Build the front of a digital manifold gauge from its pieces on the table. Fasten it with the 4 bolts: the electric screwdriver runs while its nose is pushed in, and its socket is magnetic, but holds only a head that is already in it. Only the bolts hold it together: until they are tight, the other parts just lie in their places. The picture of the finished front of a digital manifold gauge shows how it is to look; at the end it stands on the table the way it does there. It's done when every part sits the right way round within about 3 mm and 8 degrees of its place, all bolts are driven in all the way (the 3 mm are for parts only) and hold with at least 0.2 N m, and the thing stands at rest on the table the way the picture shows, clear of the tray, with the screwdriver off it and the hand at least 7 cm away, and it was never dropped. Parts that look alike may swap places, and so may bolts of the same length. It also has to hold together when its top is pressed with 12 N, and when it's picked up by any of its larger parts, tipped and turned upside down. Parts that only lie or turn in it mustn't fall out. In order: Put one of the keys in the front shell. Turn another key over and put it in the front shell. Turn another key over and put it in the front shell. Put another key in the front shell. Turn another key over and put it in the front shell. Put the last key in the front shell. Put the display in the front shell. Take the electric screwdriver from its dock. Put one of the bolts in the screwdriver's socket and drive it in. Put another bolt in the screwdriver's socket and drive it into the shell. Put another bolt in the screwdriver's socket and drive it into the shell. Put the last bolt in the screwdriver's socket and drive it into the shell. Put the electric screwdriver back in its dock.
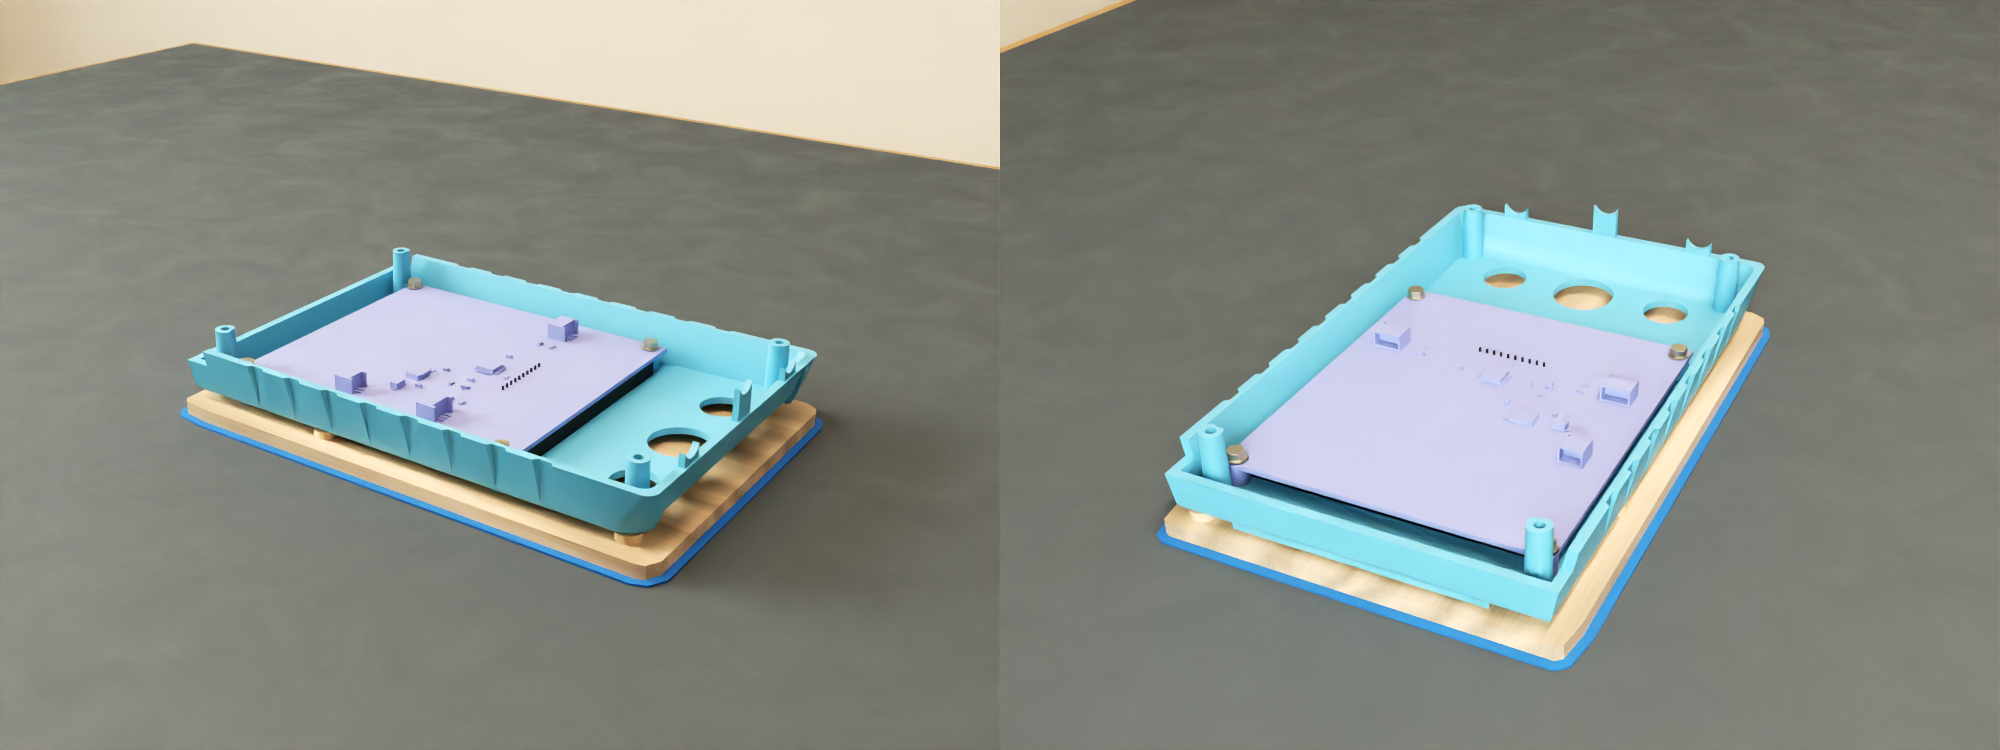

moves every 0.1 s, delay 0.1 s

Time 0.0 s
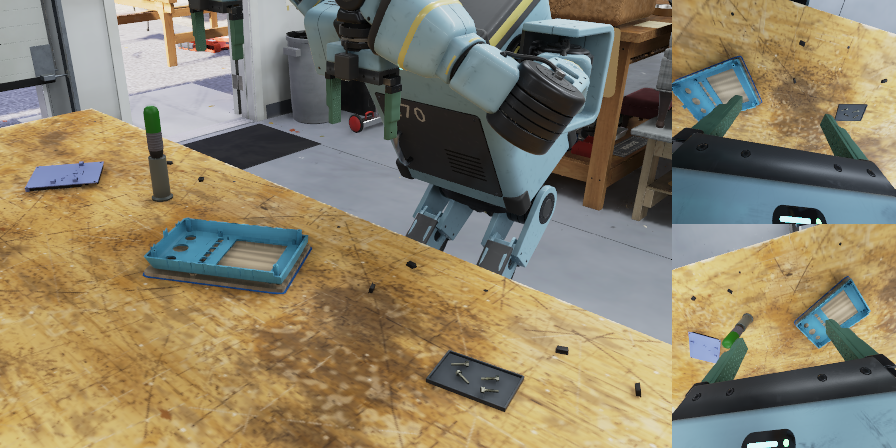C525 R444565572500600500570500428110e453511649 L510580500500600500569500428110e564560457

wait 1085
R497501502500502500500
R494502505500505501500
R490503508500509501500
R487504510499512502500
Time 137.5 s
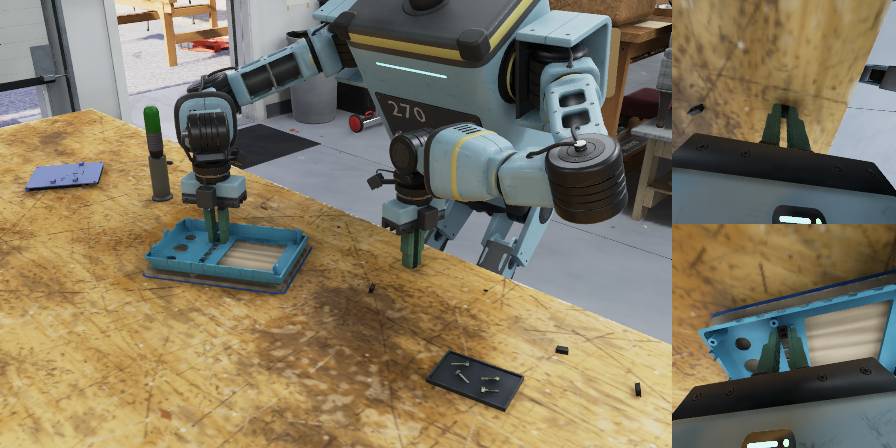C525 R443645531500600500597500475018e433595607 L534648511500600500581500559010e583583453

L500500500500500500497
L500500500500500500497
R500494501 L500493500500500500497
R500483501 L500482500500500500497
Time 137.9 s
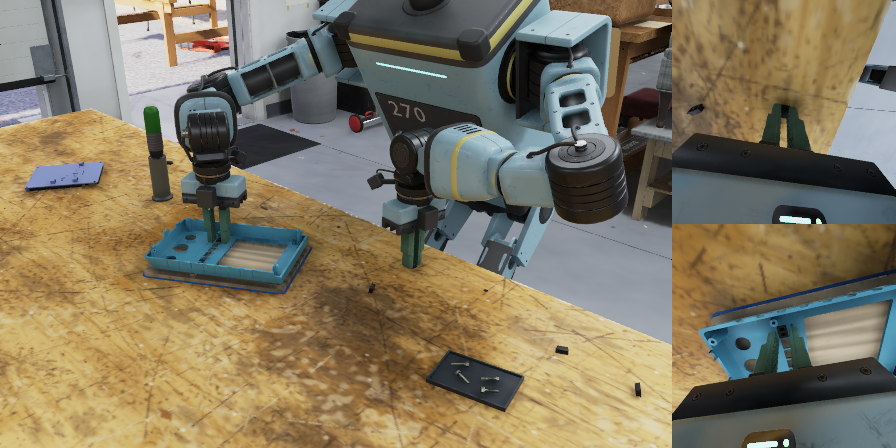C525 R443644531500600500597500474017e433595607 L534647511500600500581500559010e583582452

R503473497497498500500 L497474498503501504497
R508469492493494500504 L491469495508502511497
R516468486488487500500 L485468492513503518497
R522467481482482501500 L480469489517504523497e559491498
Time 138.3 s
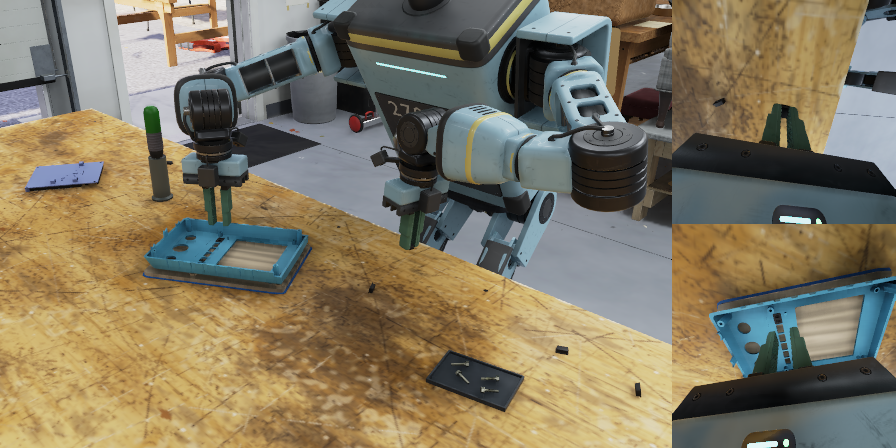C525 R446631528501599489599498484022e432591608 L530634509485598511582506557010e594577450

R528467476478478500500 L477470488519505527497
R532467473475474500500 L475469487521505530497
R533467473474474500500 L476469485521505531497
R533468475474475500500e500503505 L477470485520504530497
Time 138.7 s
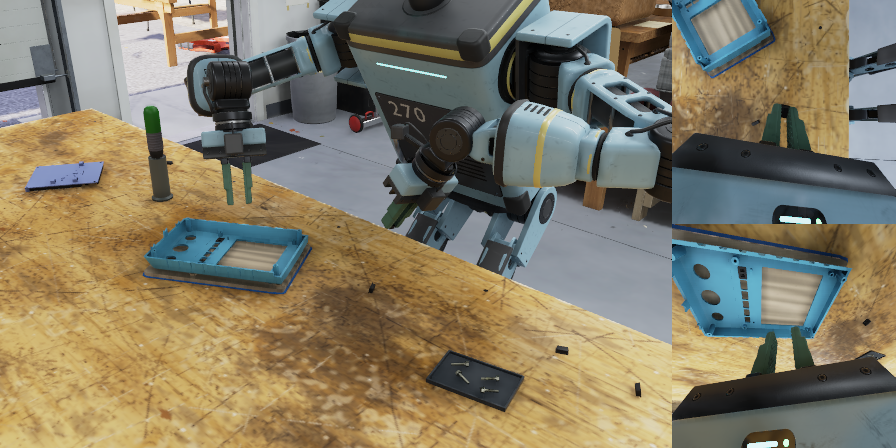C525 R460617517510590457598500521022e431592610 L520621504449576540580524555010e619577453

R531470477476476500500 L478471486519504528497
R529471479478478500500 L480473486518504526497
R529473480479479500504 L482475486518504524497
R529473481478479500500 L483474486518504525497
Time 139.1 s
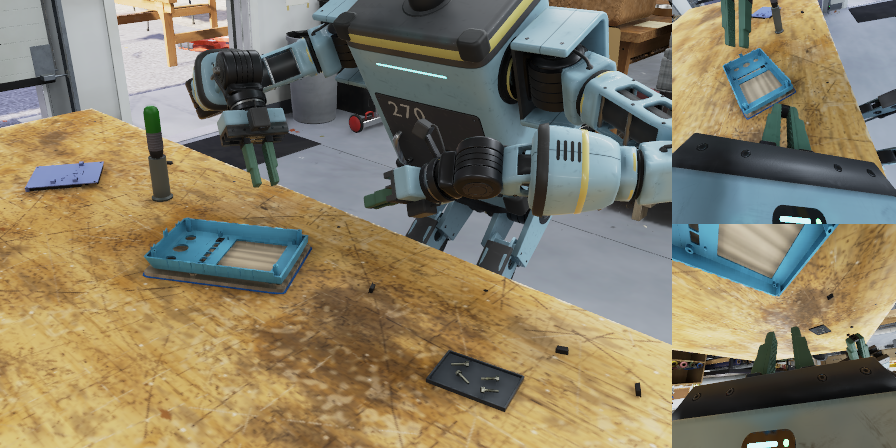C525 R473604507528571435585513551022e432594610 L512609498430539560571538559010e627582456

R530472481477478499500 L483472486518504526497
R530470480477477500500 L483471485519504527500
R532471479477477500500 L484469484520505528500
R532474480478479500500 L486470483520504527500
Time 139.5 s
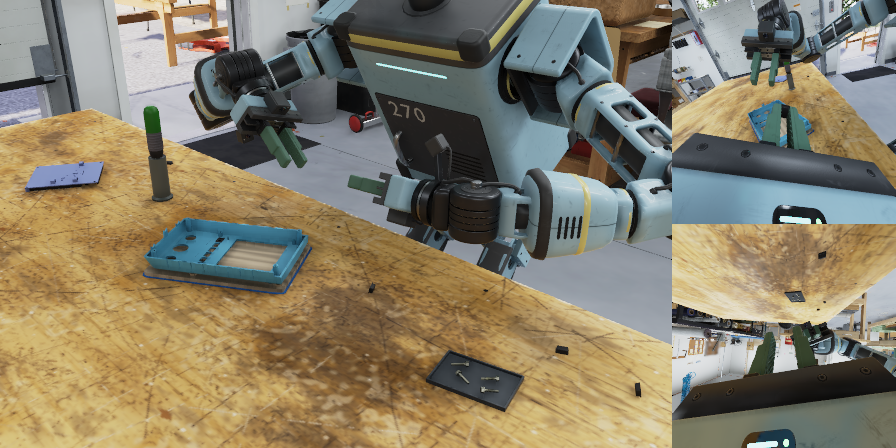C525 R488590497554545429561537570026e436599603 L504594490429487569556547568010e621599460

R530481481482483500500 L490477486516503521500
R526489482488488500503 L493485492510502514500
R520498483494494500500 L497493497505501507500
R513504487498498500496 L499499500502501502500
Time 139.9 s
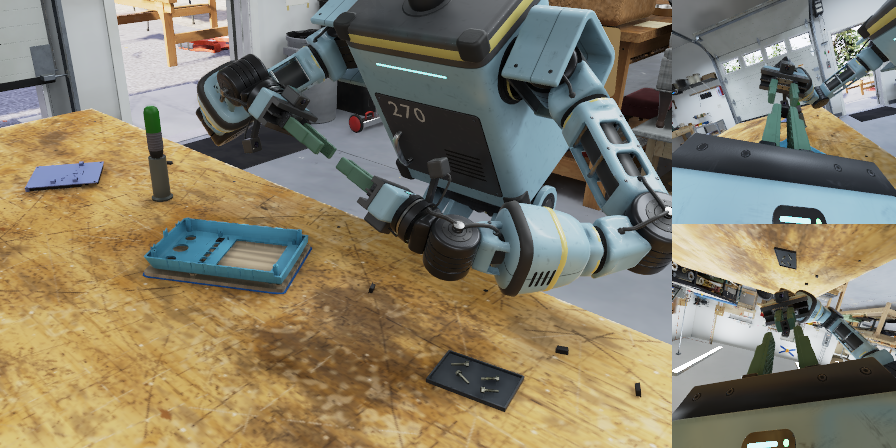C525 R497586490565534432551547572029e441603593 L502589486434466567550548572010e614610463

R506504494
hold
hold
hold
